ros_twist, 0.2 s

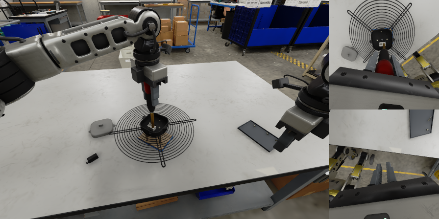R 347 -301 942, -1 0 -100, 50 -87 0, 14. L 497 44 979, 1 -1 -100, -78 -63 0, 35. Base. Head 0 40. Camera 124 0 1245, 77 0 -64, 0 -100 0

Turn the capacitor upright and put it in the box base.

right_twist: {linear: {x: 0.000, y: 0.000, z: 0.000}, angular: {x: 0.00, y: 0.00, z: 0.00}}
right_gripper: {position: 0.014}
left_twist: {linear: {x: 0.000, y: 0.000, z: 0.000}, angular: {x: 0.00, y: -0.01, z: 0.04}}
left_gripper: {position: 0.025}
cmd_vel: {linear: {x: 0.000, y: 0.000}, angular: {z: 0.00}}
head: {pan: 0.00, tilt: 0.00}
